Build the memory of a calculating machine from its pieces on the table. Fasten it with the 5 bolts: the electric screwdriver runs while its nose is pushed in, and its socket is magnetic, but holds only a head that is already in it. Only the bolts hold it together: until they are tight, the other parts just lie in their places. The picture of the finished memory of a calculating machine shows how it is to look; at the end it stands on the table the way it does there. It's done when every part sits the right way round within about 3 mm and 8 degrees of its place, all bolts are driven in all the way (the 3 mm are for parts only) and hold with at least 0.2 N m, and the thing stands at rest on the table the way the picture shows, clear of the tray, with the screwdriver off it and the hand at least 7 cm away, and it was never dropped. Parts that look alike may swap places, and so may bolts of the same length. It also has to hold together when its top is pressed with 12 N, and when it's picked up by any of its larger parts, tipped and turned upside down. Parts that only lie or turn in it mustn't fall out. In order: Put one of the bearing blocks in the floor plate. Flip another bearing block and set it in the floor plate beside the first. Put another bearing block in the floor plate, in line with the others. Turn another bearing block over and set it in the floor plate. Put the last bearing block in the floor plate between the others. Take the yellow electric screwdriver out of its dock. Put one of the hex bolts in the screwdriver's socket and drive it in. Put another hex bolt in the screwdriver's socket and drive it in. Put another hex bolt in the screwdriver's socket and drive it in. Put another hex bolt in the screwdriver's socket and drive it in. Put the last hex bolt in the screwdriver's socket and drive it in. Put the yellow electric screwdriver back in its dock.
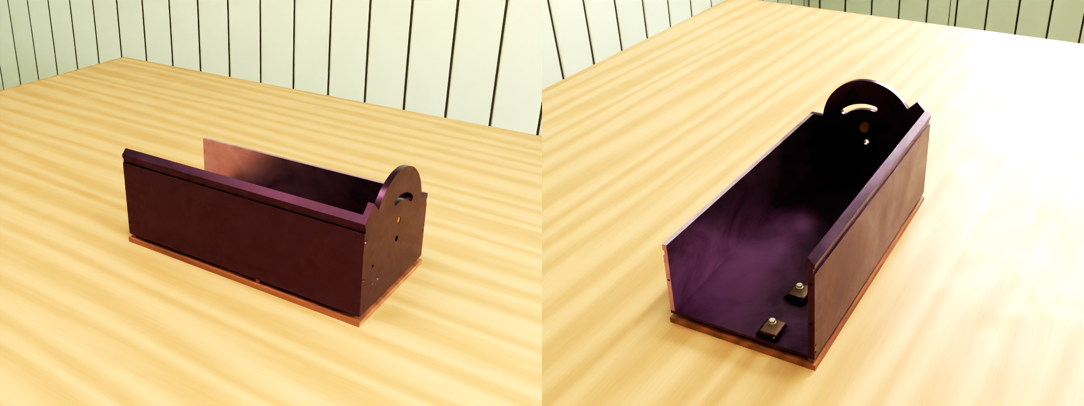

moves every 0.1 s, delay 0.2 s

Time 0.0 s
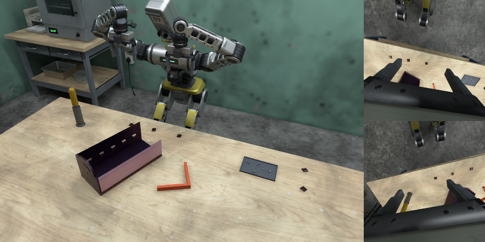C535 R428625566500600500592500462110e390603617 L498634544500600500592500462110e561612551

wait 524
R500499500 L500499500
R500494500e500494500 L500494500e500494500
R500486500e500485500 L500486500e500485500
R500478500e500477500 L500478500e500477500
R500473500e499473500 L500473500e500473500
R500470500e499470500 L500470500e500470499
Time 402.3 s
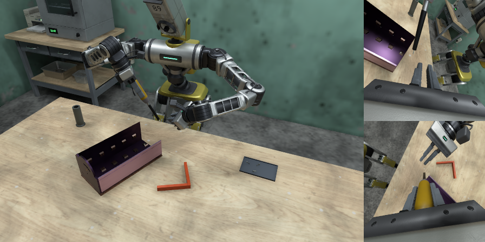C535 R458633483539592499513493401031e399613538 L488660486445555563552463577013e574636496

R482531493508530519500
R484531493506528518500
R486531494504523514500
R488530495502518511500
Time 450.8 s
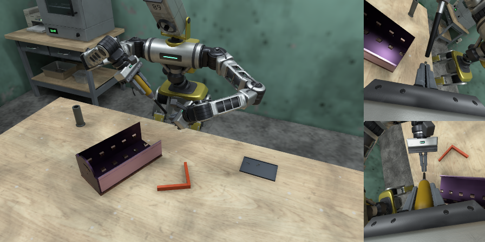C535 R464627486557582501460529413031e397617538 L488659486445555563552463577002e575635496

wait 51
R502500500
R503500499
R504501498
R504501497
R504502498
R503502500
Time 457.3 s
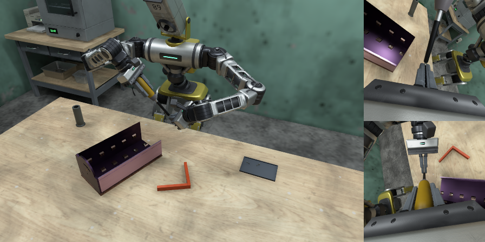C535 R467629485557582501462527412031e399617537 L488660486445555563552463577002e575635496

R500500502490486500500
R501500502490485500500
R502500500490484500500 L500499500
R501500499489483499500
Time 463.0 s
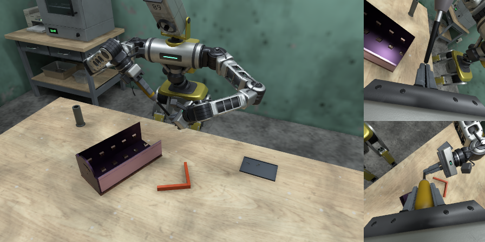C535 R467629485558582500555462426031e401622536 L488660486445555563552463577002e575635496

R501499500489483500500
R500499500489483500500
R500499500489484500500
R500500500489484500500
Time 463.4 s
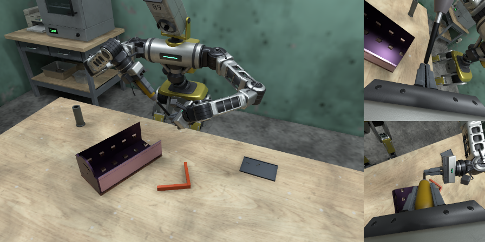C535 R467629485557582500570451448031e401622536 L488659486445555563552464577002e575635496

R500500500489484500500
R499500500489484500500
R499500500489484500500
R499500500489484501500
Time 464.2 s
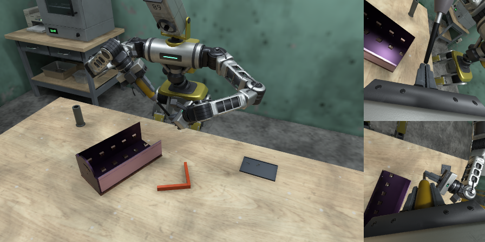C535 R467629485557582501582443505031e402624535 L488659486445555563552463577001e575635496

R499499500502503501500
R500499500505507501500
R500500501506508501500
R499500501505508501500
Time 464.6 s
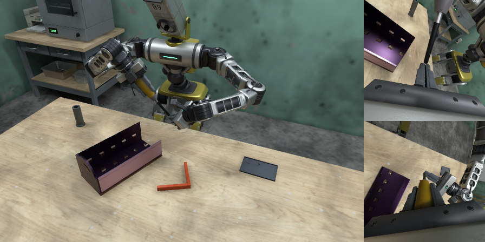C535 R468629485557582501582443499031e403624535 L488659486445555563552463577002e575635496

R499499500504506500500
R499499500503504500500
hold
R500499500500500501500
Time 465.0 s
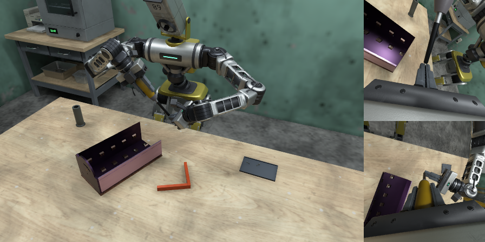C535 R467629485557582501582443490031e402624535 L488659486445555563552463577001e575635496

hold
hold
hold
hold
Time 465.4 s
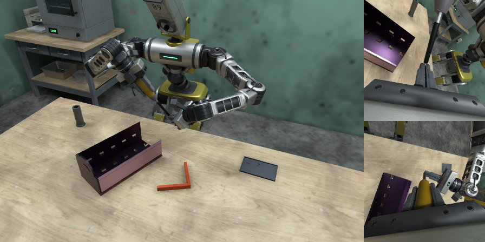C535 R467629485557582501582443490031e402623535 L488659486445555563552463577001e575635496

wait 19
L500500500500500500514
L500500500500500500512
hold
hold
hold
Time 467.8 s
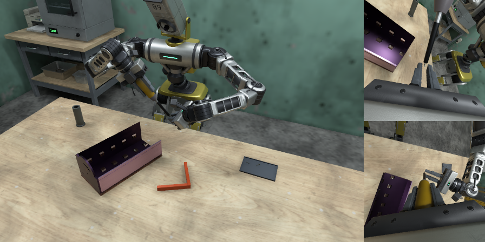C535 R467629485556583501582444490031e402623535 L488659486445555563552463577013e575635496

hold
hold
hold
hold
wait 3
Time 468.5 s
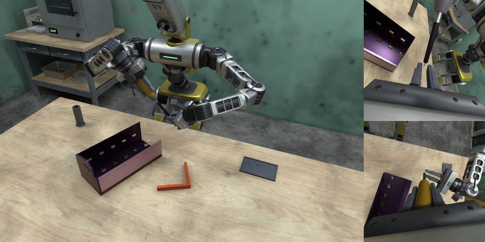C535 R467629485556583501582444490031e402623535 L488659486445555563552463577013e575635496

hold
hold
hold
hold
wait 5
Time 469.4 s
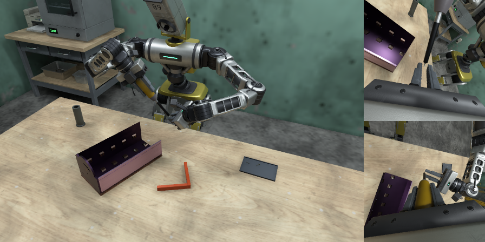C535 R467629485556583501582444490031e402623535 L488659486445555563552463577013e575635496

hold
hold
hold
hold
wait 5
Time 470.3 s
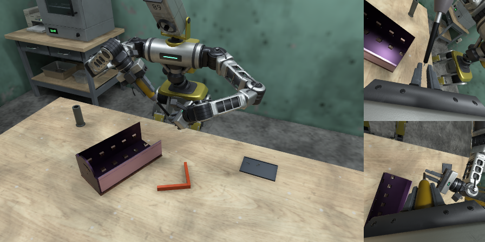C535 R467629485556583501582444490031e402623535 L488659486445555563552463577013e575635496

hold
hold
hold
hold
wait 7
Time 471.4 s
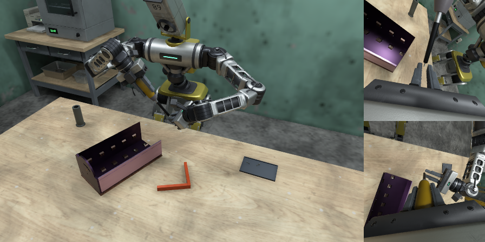C535 R467629485556583501582444490031e402623535 L488659486445555563552463577013e575635496

hold
hold
hold
hold
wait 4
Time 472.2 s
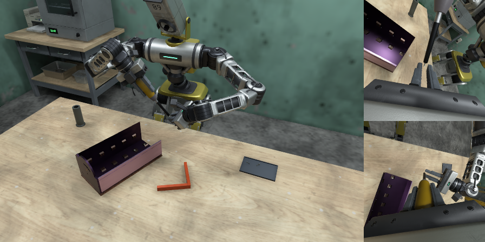C535 R467629485556583501582444490031e402623535 L488659486445555563552463577013e575635496

hold
hold
hold
hold
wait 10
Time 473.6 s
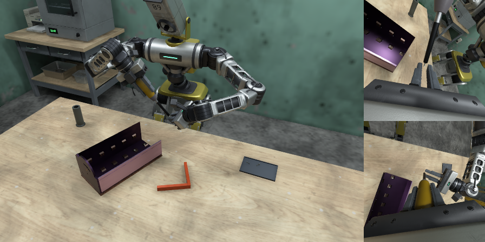C535 R467629485556583501582444490031e402623535 L488659486445555563552463577013e575635496

B500500501
R502499500500499499500 L503500500 B500500509
R508499499500498499500 L509500500500498500500 B500500523
R518500497500496500500 L517500500500495500500 B500500539
R524499496500494501500 L523500500500494500500 B500500553
R525499497500494500500 L524500502500494500500 B500500563
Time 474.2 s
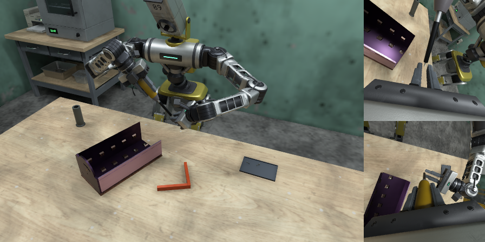C535 R474629484557582505582443495031e409623528 L495659486441555559547463580013e584634504

R521499499499495500500 L521500504500495500500 B500500569
R516499501499496500500 L515500504500496500500 B500500572
R510499501500497500500 L509500502500497500500 B500500571
R503500501 L503500501 B500500566
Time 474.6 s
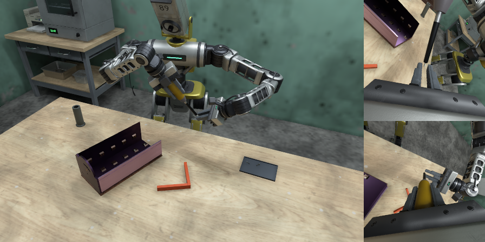C535 R505629482553582520581444518031e432620511 L525659490427555541523464590013e607634531

R496499499500501499500 L497500499501501500500 B500500558
R489499498500503499500 L491500496501503500500 B500500547
R484499495500504500500 L485500493500505500500 B500500533
R479500494500505500500 L481500491500506500500 B500500517
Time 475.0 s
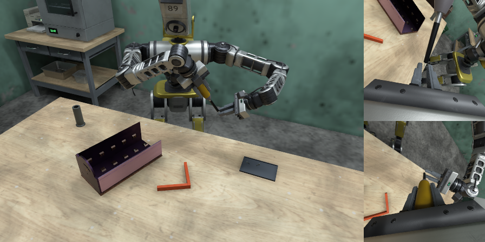C535 R526629487548582530575444533031e447621501 L544659498420555526505463593013e616634551

R476499493500507500500 L479500490500506499500
R477499493501506499500 L480500490500506499500
R484499496501504499500 L485499493500504500500
R492500498500502500500 L493500497
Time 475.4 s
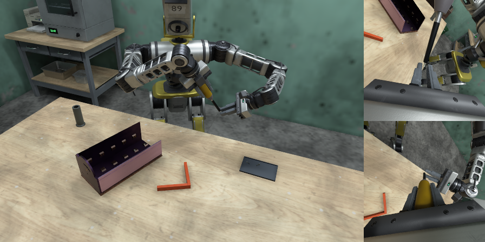C535 R521629485550582527577443530031e441623500 L539659496422555530510463592013e611635545

R497499500 L498500499
L499500500
hold
L500500500499501500500
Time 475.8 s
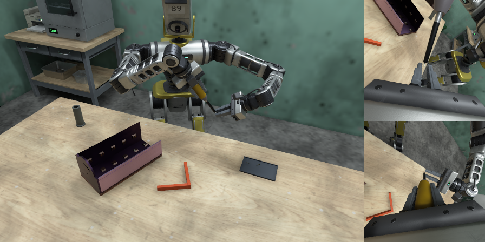C535 R519629485550582526577443528031e438623500 L537659495422555531511463592013e610635543

hold
L500500500500500500500
hold
hold
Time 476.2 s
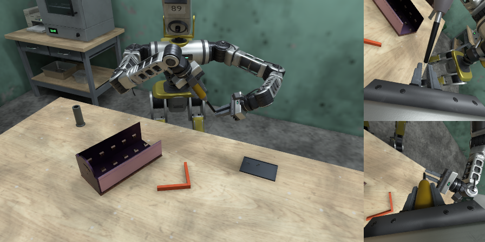C535 R519629485550582526577443528031e438623500 L537659495423555532512463592013e610635543

hold
hold
hold
hold
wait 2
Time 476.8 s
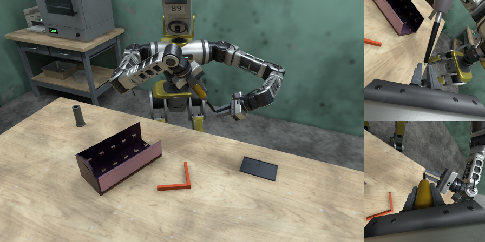C535 R519629485550582526577443528031e438623500 L537659495423555532512463592013e610635543

hold
hold
hold
hold
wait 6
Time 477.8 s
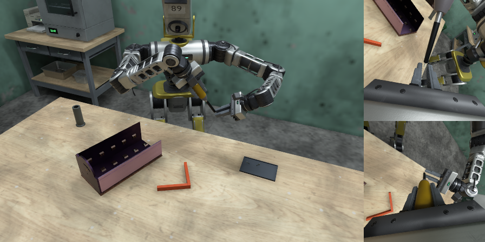C535 R519629485550582526577443528031e438623500 L537659495423555532512463592013e610635543

hold
hold
hold
hold
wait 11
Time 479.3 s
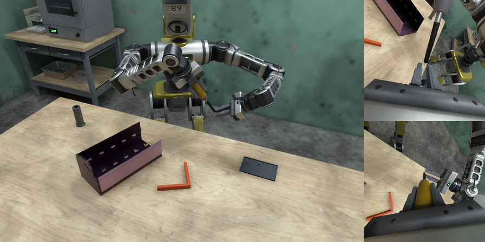C535 R519629485550582526577443528031e438623500 L537659495423555532512463592013e610635543

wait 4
R499498500 L501499499
R497496500 L503498498
R493494499501502501500 L505497496
R488493498501504502500 L507496493502498498500
R481495497503507504500 L510497490505495496500
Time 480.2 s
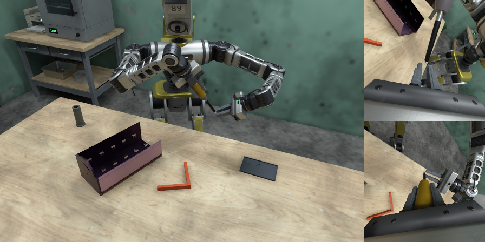C535 R518628485550582526578444527031e438623500 L539659494423555532512463592013e610635542

R474497496504511507500 L513499488508493493500
R468501495506517510500e473489504 L514502487512489489500
R463505493507522512500e467486506 L515505487516485486500
R458509491508526514500e464485508 L515508488518481484500
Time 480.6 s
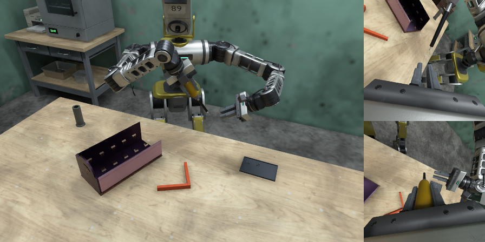C535 R505628483545586522588453506031e430620501 L544659488426560530494450586013e608633540

R454513490509529515500 L515510489520477482500
R452516491509531515500 L514513489521475481500
R452518491508532515500e469497513 L514514489521474481500
R453516490506532515500e469489515 L514513489521472481500
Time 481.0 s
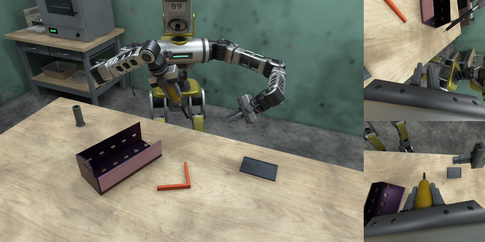C535 R486634479534593516589474462031e415616504 L550663483434571526453435559013e607627539

R452515491505533515500 L514513490520471481500
R452515491503533514500 L514512490518471481500
R452518491503534513500 L514515490517470482500
R453516490502534512500 L514513489516468483500
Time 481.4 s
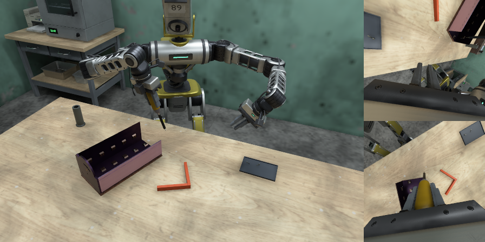C535 R468640476522597510567492427031e403614511 L556668479444580522422440519013e606624537

R454516491500534511500 L514513489515468483500
R457517491499531510500e480501515 L515513489513467483500
R462520492499528509500 L515513489512466484500
R470520493499523507500 L515512490511466485500
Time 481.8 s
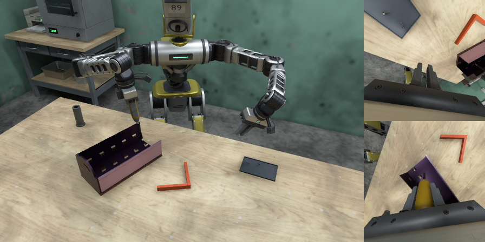C535 R446649471507600503520501402031e393615517 L563675474458589516414466461013e604622535

R477520495499517506500 L515513490510465485500
R484518496499511504500 L515512489509465486500
R491516498499507502500 L514512489507464486500
R496512499 L514512489506464487500
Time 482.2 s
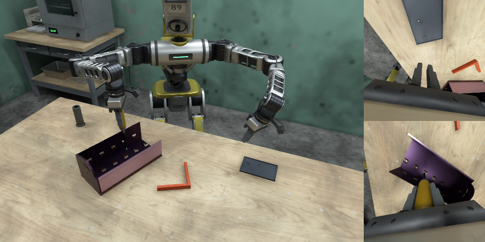C535 R437657469500600501497501400031e389617521 L569680469471595511441491420013e602620533

R499508499 L515511489505463487500
R500504499 L516511489504463488500
R500501500 L514512490502463488500e493495495
Re500498501 L513514491501465489500
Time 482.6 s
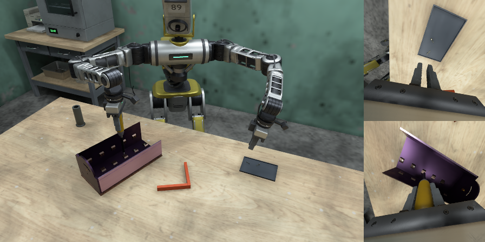C535 R436661469500600500495500400031e389619521 L575685464485599505491504401013e600619531

L511515491500468491500
L511516492499473493500
L508518494499479494500
L506517496499486495500
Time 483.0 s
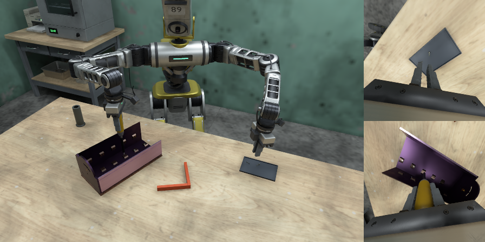C535 R436661469500600500495500400031e389619522 L580691461495600501531502405013e597619529

L503515498500492497500
L501513499500496499500
L500510499
L500505499
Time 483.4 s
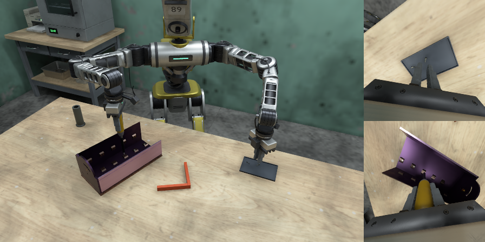C535 R436661469500600500495500400031e389619522 L581698460500600500545500411013e595621527

L500502500
hold
hold
hold
hold
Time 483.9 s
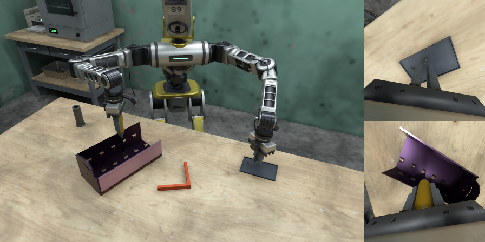C535 R436661469500600500495500400031e389619522 L581699459500600500545500411013e595622527

hold
hold
hold
hold
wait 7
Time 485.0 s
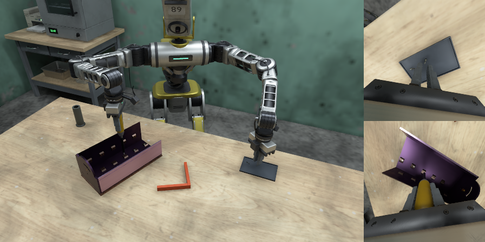C535 R436661469500600500495500400031e389619522 L581699459500600500545500411013e595622527

hold
hold
hold
hold
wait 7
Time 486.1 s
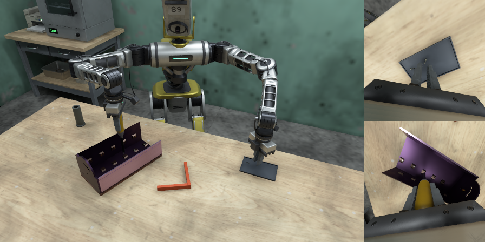C535 R436661469500600500495500400031e389619522 L581699459500600500545500411013e595622527

hold
hold
hold
hold
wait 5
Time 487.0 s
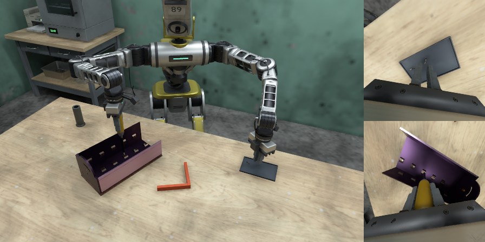C535 R436661469500600500495500400031e389619522 L581699459500600500545500411013e595622527

hold
hold
hold
hold
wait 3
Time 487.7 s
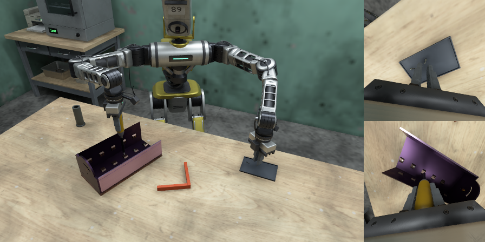C535 R436661469500600500495500400031e389619522 L581699459500600500545500411013e595622527

hold
R500500500
R500501500
R500502500
R500502500
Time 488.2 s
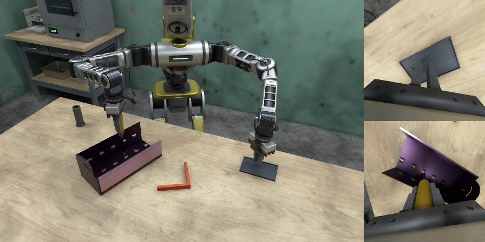C535 R436661469500600500495500400031e389619522 L581699459500600500545500411013e595622527

R500502500
R500502500
R499502499
R499502500
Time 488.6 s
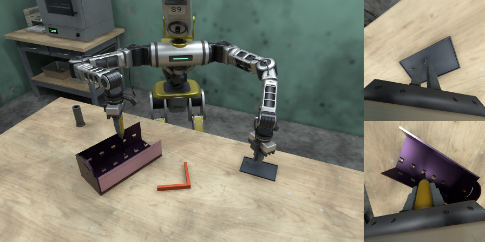C535 R436662469500600500495500400031e389619522 L581699459500600500545500411013e595622527

R500502500
R500502500
R500501500
R500501500
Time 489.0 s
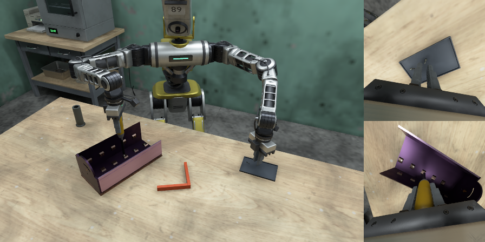C535 R436664469500600500495500400031e388620522 L581699459500600500545500411013e595622527

R501501500
R501501501
hold
R499501501
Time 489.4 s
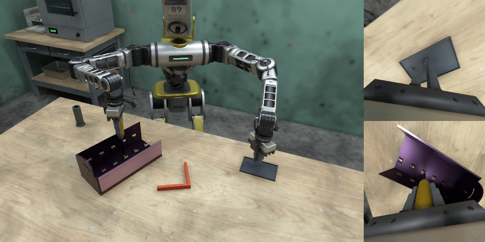C535 R436664469500600500495500400031e388620522 L581699459500600500545500411013e595622527

hold
R499501499
R500501499
R501501499
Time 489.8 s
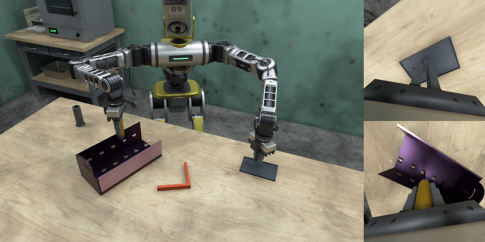C535 R436665469500600500495500400031e388620522 L581699459500600500545500411013e595622527

hold
R501501500
R501501501
R500501501
